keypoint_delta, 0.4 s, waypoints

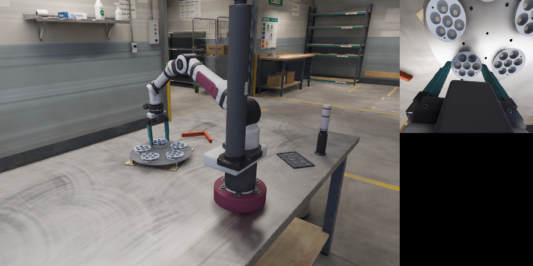R -190 463 1229, 4 100 1, -78 3 -63, 74. Camera 510, 0 33 94, 100 1 0

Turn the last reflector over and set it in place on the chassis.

R501503500504501503494501496
